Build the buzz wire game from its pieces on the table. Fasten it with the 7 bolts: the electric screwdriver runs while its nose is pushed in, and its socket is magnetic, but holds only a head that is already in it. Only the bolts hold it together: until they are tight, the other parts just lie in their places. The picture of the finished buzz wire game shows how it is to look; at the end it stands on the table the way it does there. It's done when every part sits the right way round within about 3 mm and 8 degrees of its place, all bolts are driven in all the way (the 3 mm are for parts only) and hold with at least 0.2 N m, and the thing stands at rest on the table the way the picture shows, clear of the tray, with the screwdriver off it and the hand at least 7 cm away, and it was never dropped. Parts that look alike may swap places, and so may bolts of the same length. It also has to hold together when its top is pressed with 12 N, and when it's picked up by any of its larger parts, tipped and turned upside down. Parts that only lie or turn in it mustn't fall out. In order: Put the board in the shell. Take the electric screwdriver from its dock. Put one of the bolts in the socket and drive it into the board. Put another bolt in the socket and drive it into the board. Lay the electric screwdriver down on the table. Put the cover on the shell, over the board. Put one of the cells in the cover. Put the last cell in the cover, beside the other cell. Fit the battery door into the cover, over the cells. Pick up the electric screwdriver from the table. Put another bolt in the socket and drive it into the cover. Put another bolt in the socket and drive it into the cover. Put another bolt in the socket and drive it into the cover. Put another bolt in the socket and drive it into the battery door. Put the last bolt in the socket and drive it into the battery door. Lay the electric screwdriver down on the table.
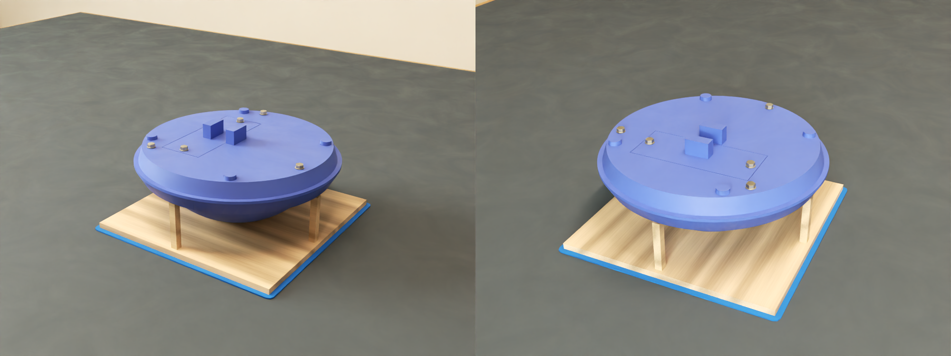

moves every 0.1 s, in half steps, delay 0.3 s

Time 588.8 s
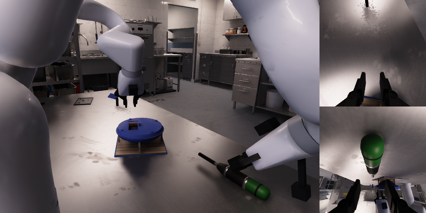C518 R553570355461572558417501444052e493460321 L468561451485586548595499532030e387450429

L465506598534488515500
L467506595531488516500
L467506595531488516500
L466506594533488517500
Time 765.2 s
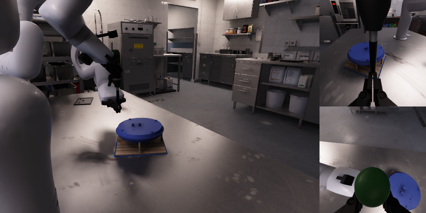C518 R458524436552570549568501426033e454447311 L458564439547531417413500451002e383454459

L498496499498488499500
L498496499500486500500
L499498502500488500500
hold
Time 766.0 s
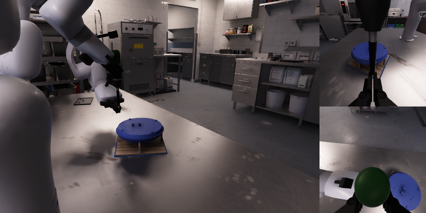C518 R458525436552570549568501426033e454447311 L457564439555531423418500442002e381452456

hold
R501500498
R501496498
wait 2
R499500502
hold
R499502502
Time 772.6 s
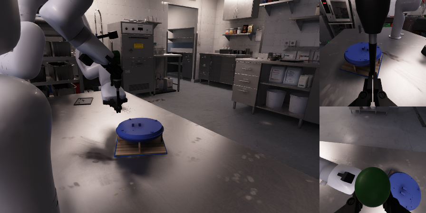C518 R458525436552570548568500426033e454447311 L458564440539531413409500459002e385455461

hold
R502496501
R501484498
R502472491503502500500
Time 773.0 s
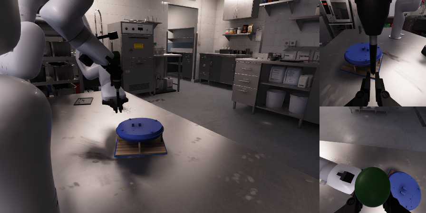C518 R458526436552570548568500426033e454447312 L458564440539531413409500459010e385455462

R508476468503508500500
R517496439500516500500
R526508415500520500500
R528506404500522500500
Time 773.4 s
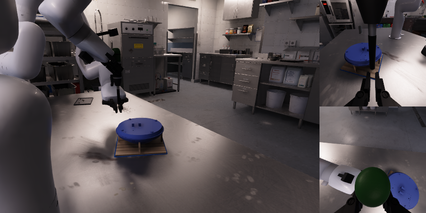C518 R459522434553570548567501426033e454447310 L458564440539531413409500459010e385455462

R532508399500524500500e498500428
R529512402500524500500
R529510412498522499500
R523506423498520499500
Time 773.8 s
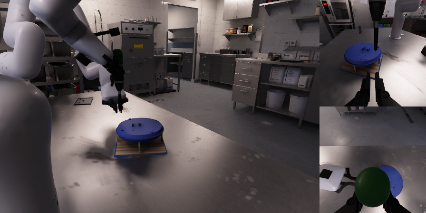C518 R465524415559570540555501416033e452446296 L458564440539531413409500459010e385456462

R518508444499514502500
R513512466500508500500
R510516482498506499500
R504516493
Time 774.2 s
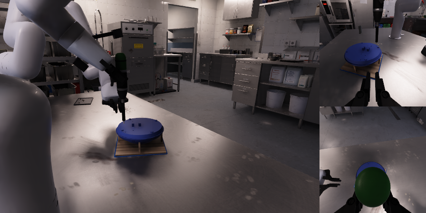C518 R470526397565570531541501409033e452447282 L458564440539531413409500459010e385456462

hold
hold
R499498502
hold
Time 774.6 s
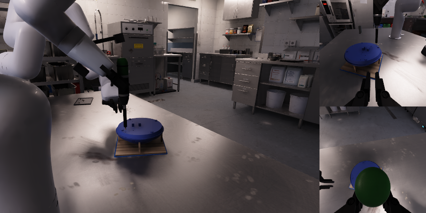C518 R472530394566570528538501408033e451447280 L458564440539531413409500459010e385456462

hold
hold
hold
hold
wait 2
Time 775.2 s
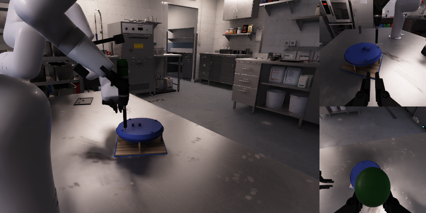C518 R472530394566570528539501408033e451447280 L458564440539531413409500459010e385455462

hold
hold
hold
hold
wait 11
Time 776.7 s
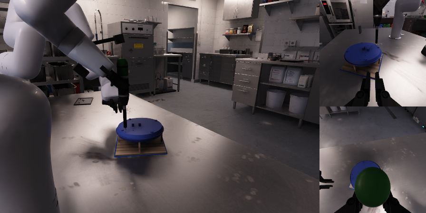C518 R472530394566570528539501408033e451447280 L458564440539531413409500459010e385455462

hold
hold
hold
hold
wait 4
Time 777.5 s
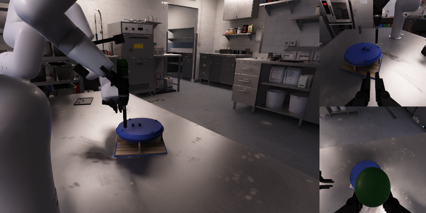C518 R472530394566570528539501408033e451447280 L458564440539531413409500459010e385455462

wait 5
R500500497
R500502497
R500504497
R501504498
R501504498
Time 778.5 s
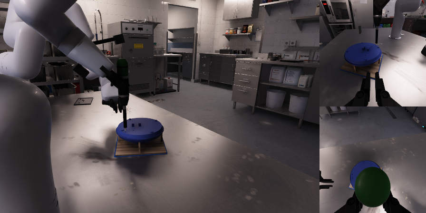C518 R472530394566570528538501408033e451447280 L458564440539531413409500459010e385455462

R500504500
R499502502
hold
R497498500
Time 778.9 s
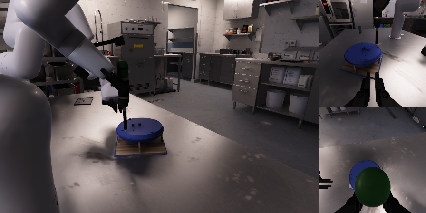C518 R472531393566570528538501408033e451447280 L458564440539531413409500459010e385455462

R498498499
R500498497
R501498498
R502498501
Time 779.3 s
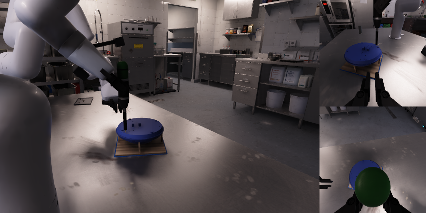C518 R472532393566570528538501408033e451447281 L458564440539531413409500459010e385455462

hold
R499498502
R497500500
R497502500
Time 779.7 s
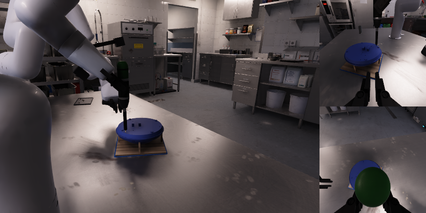C518 R472532393566570528539501408033e451447280 L458564440539531413409500459010e385455462

R500502500
R500504500
hold
R500502500
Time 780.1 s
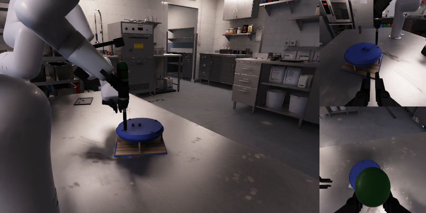C518 R472532393566570528539500408033e451447281 L458564440539531413409500459010e385455462

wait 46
R499502502
R497502503
R496502505
R496502505502500501500
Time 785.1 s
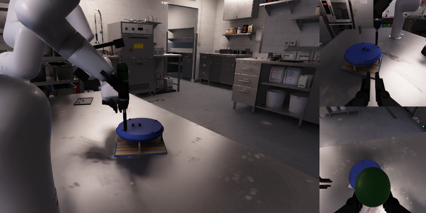C518 R472533393566570528539501408033e451447281 L458564440539531413409500459010e385455462

hold
hold
hold
hold
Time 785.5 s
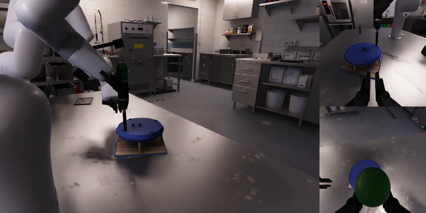C518 R472533394566570527538500408033e451447282 L458564440539531413409500459010e385455462

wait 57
L499498502
R500504500 L494492510
R501506498 L489486525502498501500
R501508498 L487484541510490506500
R501510498 L483488551521480512500
R501510498 L485498555531470518500
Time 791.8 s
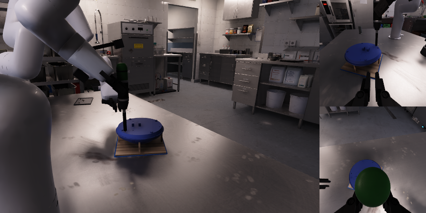C518 R472533394566570528538500408033e451447283 L457563441539531413409500459010e385455462

L488508552535464524500
R501508498 L491508552537460528500
R503510500 L488508552537460531500
L486508554536460535500
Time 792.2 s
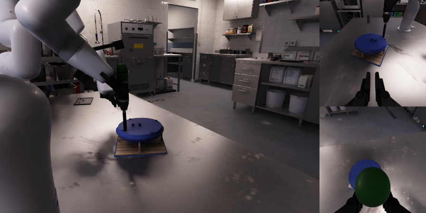C518 R472534394566570528538501408033e451447282 L454562454550553432420499441010e375448446

L485510552532460537500
R500510500 L482510556528458539500
L477508559525456539500
R500510500 L471508559520452538500
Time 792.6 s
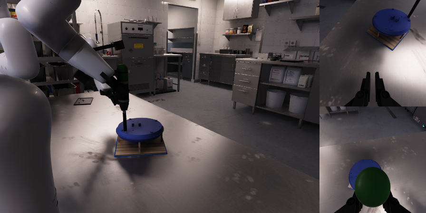C518 R472534394566570528538501408033e451447282 L451564466549579464441499419010e368446430

L468508560515450536500
L464510559510450535500
R503510500 L460510560507448532500
L454510561503444528500e521500509
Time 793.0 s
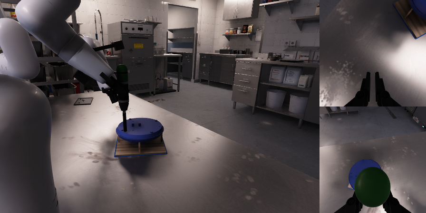C518 R472534394566570528538500408033e451447283 L445565477535593488468499405010e366446426

L450508563501442524500
L447508560497442519500
L440510559496440515500
L437508560495440512500
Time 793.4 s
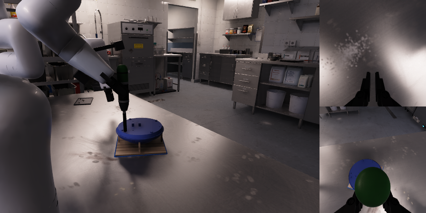C518 R472534394566570528538500408033e451447283 L436567491515599501509500400010e370446427

L436508558497440510500
R500508500 L434506557496438507500
L435508556495438506500
L438508555496440505500
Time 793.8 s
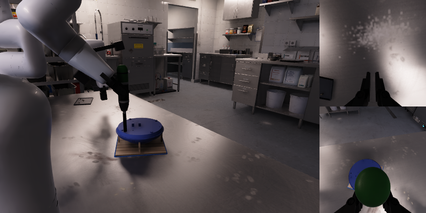C518 R472534394566570528538500408033e451447283 L423569504504600502551500414010e371446434

L438510552496438505500
L442508551496440502500
L438508552497438500500
L442510548499440502500
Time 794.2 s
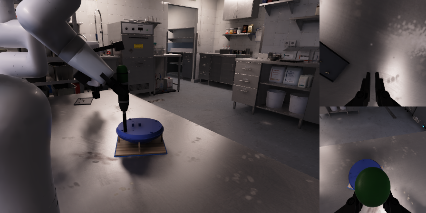C518 R472535394566570528538500408033e451447283 L409571516499600500585501447010e370447442

L442510548500438500500
L440508547500438500500
L443506544500442500500
L454510537502452501500
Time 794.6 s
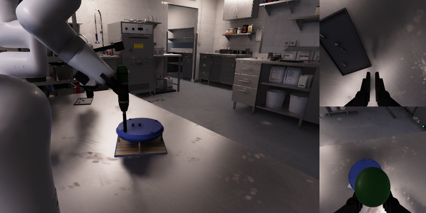C518 R472535394566570528539500408033e451447283 L396573527499600497600501490010e367448450

L460514529502460501500
L479518516500476500500
L491520508500490500500e489508519
L499516502
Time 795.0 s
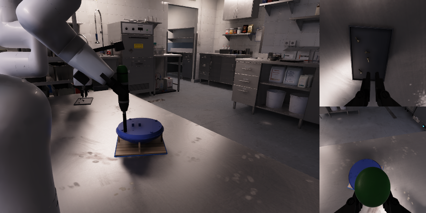C518 R472535394566570528538500408033e451447283 L384575536500600497595501532010e364450456

hold
R501502498
R501498498502498501500
R501498498502494501500
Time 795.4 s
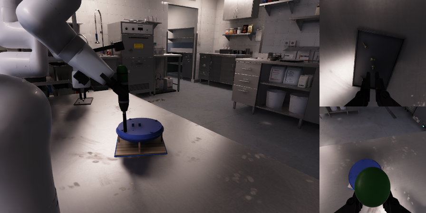C518 R472535394566570528538500408033e451447283 L382579537500600497592501539010e362451461

R500498500500492500500
R500498500
R500500500500498500500
hold
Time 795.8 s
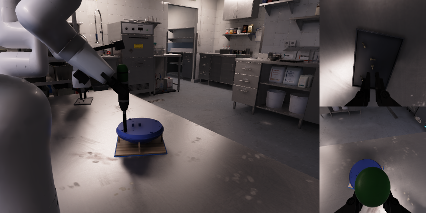C518 R472534394565570530541501409033e451447281 L382578537500600497592501539010e362451461

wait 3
R500496500
R501492498
R500486500
R502478501
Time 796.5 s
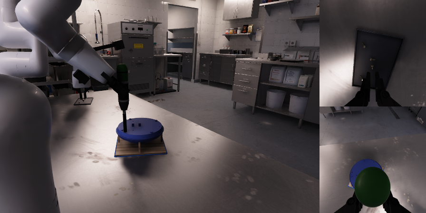C518 R472534394564570531543501409033e451447280 L382578537500600497592501539010e362451460

R499478502
R500482500
hold
hold
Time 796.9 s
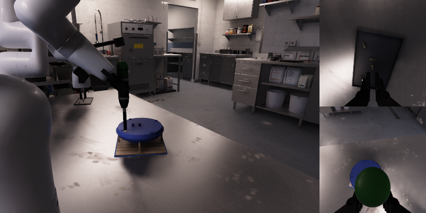C518 R472531393564570531542501409033e451448279 L382578537500600497592501539010e362451460

hold
hold
hold
hold
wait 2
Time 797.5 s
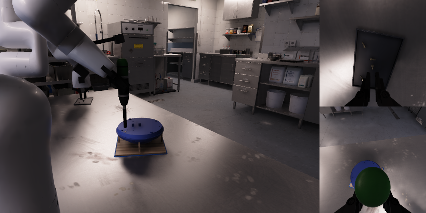C518 R472530393564570531543501409033e451448278 L382578537500600497592501539010e362451460

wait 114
L498502499500502500500
L498506499500506500500
L497510500500508500500
L499510502500506500500
L499508502500504500500
L500510500500504500500
L498510499
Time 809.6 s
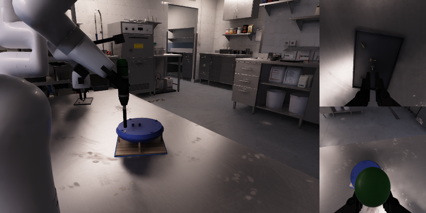C518 R472530393564570531543501409033e451448278 L382580537500600497594501535010e362452461

L500508497
L500506500
L502506501
L500504503
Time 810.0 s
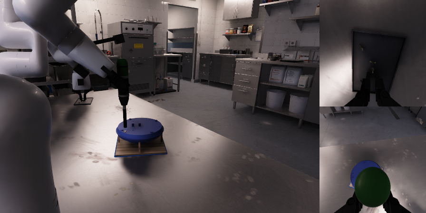C518 R472530393564570531543501409033e451448278 L382582537500600497594501533010e362452463

L500504500
hold
L500500500
hold
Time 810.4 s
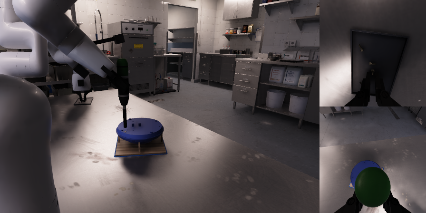C518 R472530393564570531543501409033e451448278 L382583537500600497594501533010e361453464

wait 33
L500502497
hold
hold
L498502499500500500490
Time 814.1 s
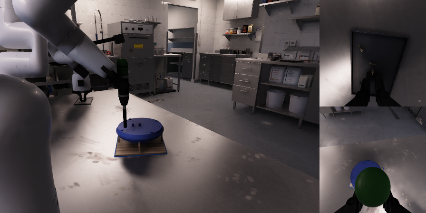C518 R472530393564570531543501409033e451448278 L382583537500600497594501533010e361453464

hold
hold
hold
L500502500
hold
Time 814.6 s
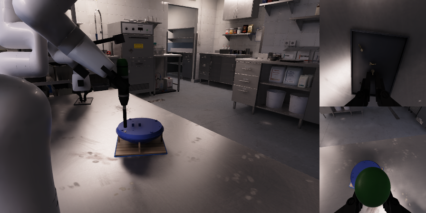C518 R472530393564570531543501409033e451448278 L382583537500600498594500533005e361453464

hold
hold
hold
hold
